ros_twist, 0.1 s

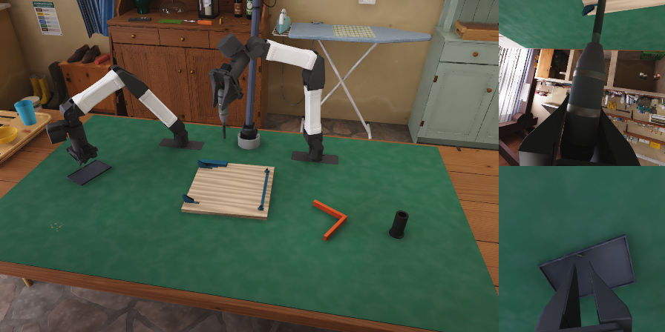R 325 -631 38, -1 0 -100, -84 54 1, 18. L 291 -51 326, 79 -36 -50, 42 91 0, 35. Camera 1441 267 916, -80 -15 -58, -18 98 0

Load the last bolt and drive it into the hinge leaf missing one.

right_twist: {linear: {x: 0.001, y: -0.012, z: -0.018}, angular: {x: -0.01, y: -0.01, z: 0.22}}
right_gripper: {position: 0.018}
left_twist: {linear: {x: 0.000, y: 0.000, z: 0.000}, angular: {x: 0.00, y: 0.00, z: 0.00}}
left_gripper: {position: 0.025}
